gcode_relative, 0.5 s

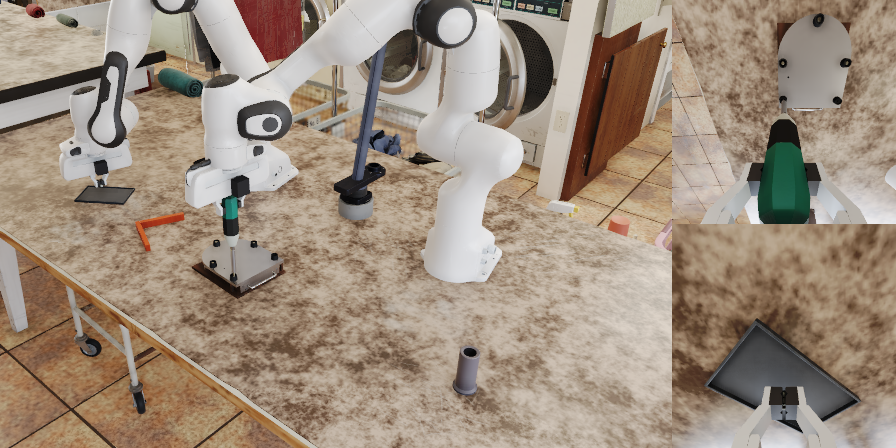R 414 -643 36, 0 0 -100, -97 25 0, 3. L 492 32 233, 0 -2 -100, -100 7 0, 33. Camera 1308 1005 924, -67 -55 -51, -64 77 2

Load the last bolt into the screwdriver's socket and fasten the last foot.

T1 G91 G1 X0.0 Y0.0 Z0.0 A0.0 B0.0 C0.0 S5.3
T2 G91 G1 X1.0 Y1.1 Z4.0 A0.0 B0.0 C0.0 S0.0
